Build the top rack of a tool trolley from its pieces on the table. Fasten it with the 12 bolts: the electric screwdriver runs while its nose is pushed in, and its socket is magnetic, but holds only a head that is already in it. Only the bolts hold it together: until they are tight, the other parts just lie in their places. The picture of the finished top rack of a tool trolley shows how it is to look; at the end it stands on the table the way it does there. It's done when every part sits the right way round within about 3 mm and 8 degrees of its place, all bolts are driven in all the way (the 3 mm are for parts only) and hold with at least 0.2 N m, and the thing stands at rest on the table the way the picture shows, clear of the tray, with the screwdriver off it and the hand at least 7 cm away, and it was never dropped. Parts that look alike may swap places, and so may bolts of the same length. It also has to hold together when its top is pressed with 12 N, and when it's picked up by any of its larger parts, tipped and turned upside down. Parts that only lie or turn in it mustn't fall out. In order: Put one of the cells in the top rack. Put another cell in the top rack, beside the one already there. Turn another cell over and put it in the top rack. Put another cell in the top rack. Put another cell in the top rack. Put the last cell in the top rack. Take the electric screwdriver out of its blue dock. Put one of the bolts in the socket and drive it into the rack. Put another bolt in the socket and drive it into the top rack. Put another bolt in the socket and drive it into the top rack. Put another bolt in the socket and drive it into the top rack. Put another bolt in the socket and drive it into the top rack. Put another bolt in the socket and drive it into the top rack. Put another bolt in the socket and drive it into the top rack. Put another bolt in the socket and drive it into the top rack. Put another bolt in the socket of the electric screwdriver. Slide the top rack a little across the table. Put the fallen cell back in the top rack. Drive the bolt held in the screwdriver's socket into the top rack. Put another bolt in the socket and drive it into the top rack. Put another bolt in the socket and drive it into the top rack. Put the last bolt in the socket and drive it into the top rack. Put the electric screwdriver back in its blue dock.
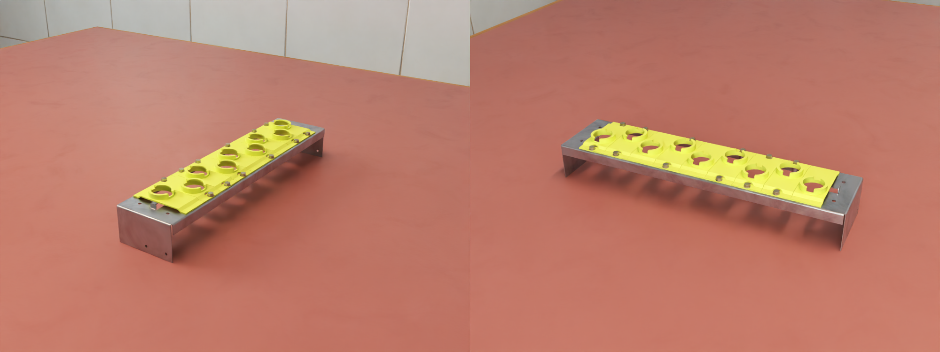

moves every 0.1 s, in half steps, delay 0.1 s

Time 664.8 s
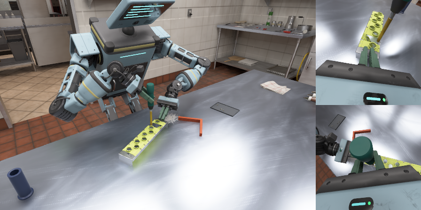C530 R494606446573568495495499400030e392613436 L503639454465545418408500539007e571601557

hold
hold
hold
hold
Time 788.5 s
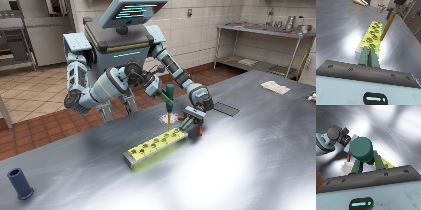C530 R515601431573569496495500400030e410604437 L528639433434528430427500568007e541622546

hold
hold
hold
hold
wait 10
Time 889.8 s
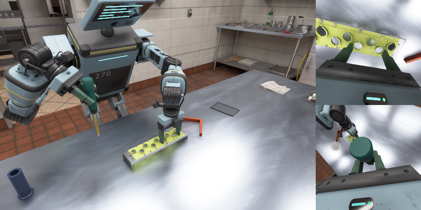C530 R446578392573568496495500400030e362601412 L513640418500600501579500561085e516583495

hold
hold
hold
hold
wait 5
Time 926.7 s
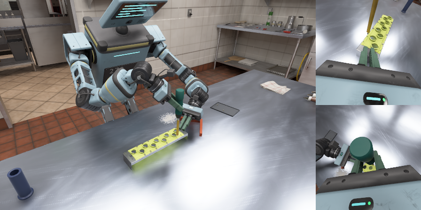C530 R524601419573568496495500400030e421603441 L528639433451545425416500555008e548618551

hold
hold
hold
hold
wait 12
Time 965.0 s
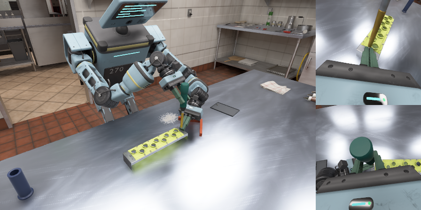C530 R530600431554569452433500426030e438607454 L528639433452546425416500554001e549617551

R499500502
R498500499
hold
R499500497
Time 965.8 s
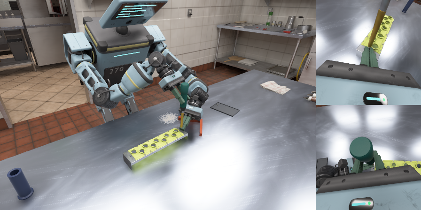C530 R530600431558569456439500421030e437607453 L528639433452546425416500554002e549617551

R502502504500464500500
R502500504500464500500
R502500504500464500500
R502502504500466500500
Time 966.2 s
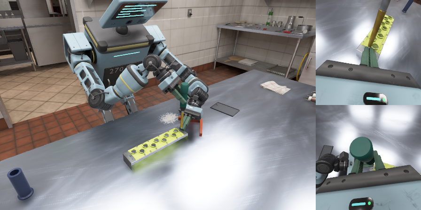C530 R530600432568569474463500407030e432608450 L528639433452546425416500554002e549617551

R502500504500466500500
R502500504500464500500
R501500503500464500500
R501500503500466500500
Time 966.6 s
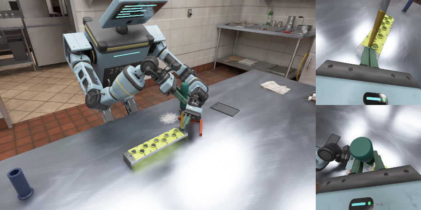C530 R531600433572569493490500401030e429607447 L528639433452546425416500554002e549617551

R501500503500466500500
R501500503500464500500
R501500503500466500500
R501502503500466500500
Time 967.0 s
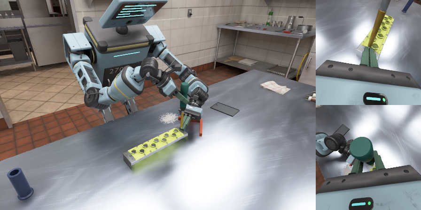C530 R530600433572569512517500401030e429604446 L528639433452546425416500554002e549617551

R499502504500464500500
R498498503498464499500
R498498503500466500500
R499500502500466500500
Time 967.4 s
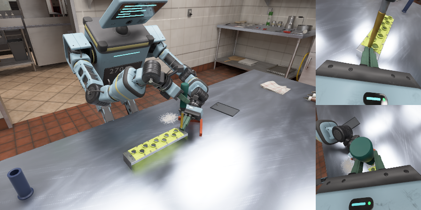C530 R530600434566569531543500410030e432600445 L528639433452546425416500554002e549617551

R499500502500468500500
R499502502500480500500
hold
R501502498498506499500
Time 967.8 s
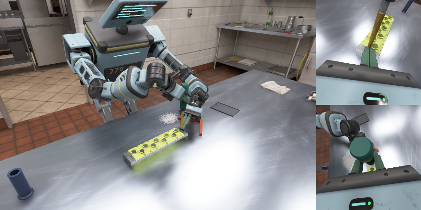C530 R530600435558569543559500419030e436593445 L528639433452546425416500554001e549617551

R501502498501512498500
R501502498501512498500
R501500498500510500500
hold
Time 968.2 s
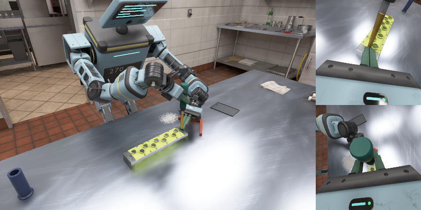C530 R530600435562569538553500415030e434596445 L528639433452546425416500554001e549617551

R501500498
hold
hold
hold
hold
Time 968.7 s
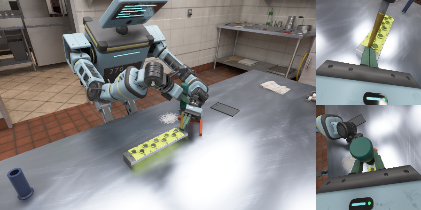C530 R530600434562569538552500414030e434596445 L528639433452546425416500554001e549617551

Re524520526
hold
hold
hold
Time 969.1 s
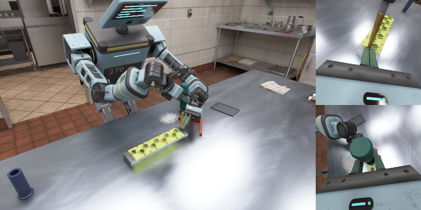C530 R530600434562569537552500414030e437598448 L527639433452546425416500554001e549617551

hold
hold
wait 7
L502506501
L501504503
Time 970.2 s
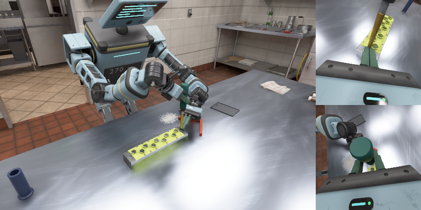C530 R530600434562569538552500414030e437598448 L528639433452546425416500554001e549617551

hold
L499504502501502498514
L500504500500502500508
Le502494501
hold
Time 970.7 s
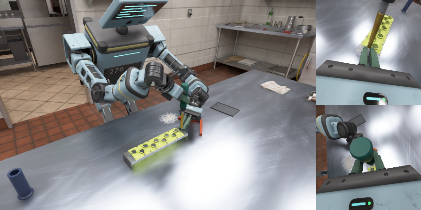C530 R530600434562569537552500414030e437598448 L528639433451545425416500555007e549617551

hold
R498496499
R498492499
R497486498500502500500
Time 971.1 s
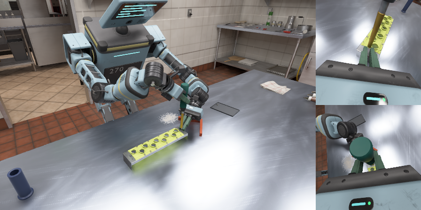C530 R530600434562569537552500414030e437598448 L528639433451545425416500555007e549616551

R493482496500508500500
R485486497499522502500 L499506502
R477494502499538504500 L499508502
R472500506499552502500 L499510502
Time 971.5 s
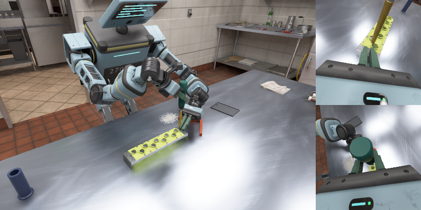C530 R528597434565570529541500409030e435600448 L527639433451545425416500555007e549616551

R470504509500560500500
R474510509501552498500 L502512501
R481514507501540496500
R489514502501522496500
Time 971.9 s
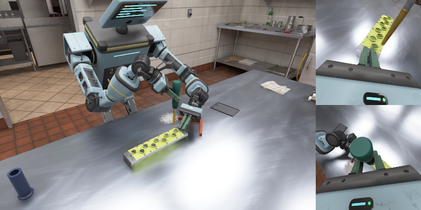C530 R521599436572570501501500400030e428612449 L528639433451545425416500555007e549617551

R496512502
R500506500
hold
hold
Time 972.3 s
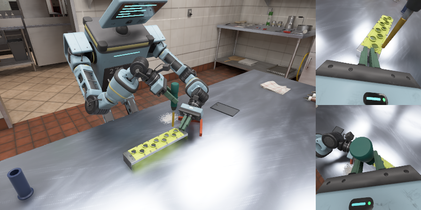C530 R521601436573569496495500400030e426616451 L528639433451545425416500555007e549617551

hold
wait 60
R500504500
R501508498
R501510498
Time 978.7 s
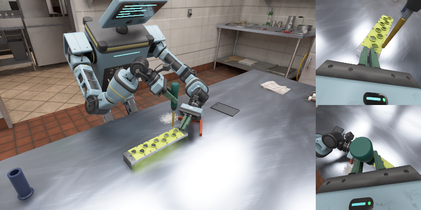C530 R521601436573569497495500400030e426616451 L528639433451545425416500555007e549617551

R501510498
hold
hold
hold
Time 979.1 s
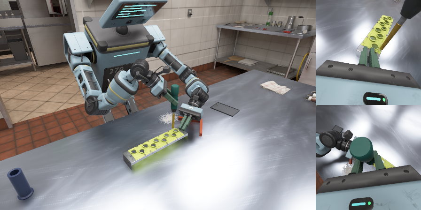C530 R521603436573569497495500400030e425617452 L528639433451545425416500555007e549617551

hold
hold
hold
R500500500
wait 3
R500500500
R500502500
hold
R501502498
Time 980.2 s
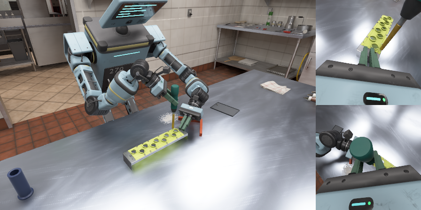C530 R521604436573569497495500400030e425617452 L528639433451545425416500555007e549617551

hold
R501502498
R502502501
hold
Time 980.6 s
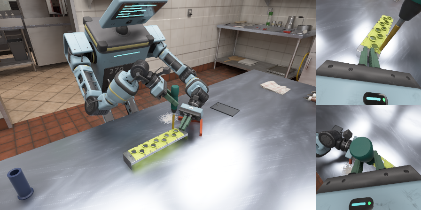C530 R521604436573569497495500400030e425618452 L528639433451545425416500555007e549617551

R499502502
R497502501
R497502498
hold
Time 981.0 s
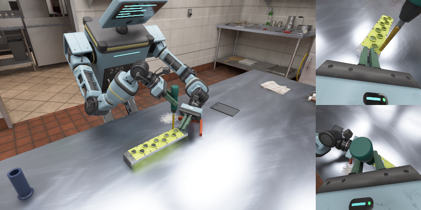C530 R521604436573568496495500400030e425618452 L528639433451545425416500555007e549617551

R502504497
hold
R501502498
R501500498
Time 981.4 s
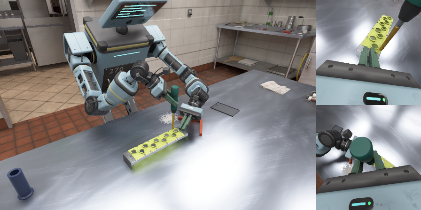C530 R521605436573568497495500400030e425618452 L528639433451545425416500555007e549617551

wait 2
R503500499
R502500501
R499500502
hold
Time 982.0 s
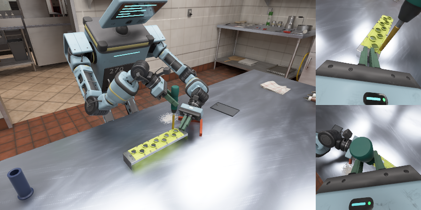C530 R521605436573569496495500400030e425618452 L528639433451545425416500555007e549617551

R498502499
R499502497
R501502496
hold
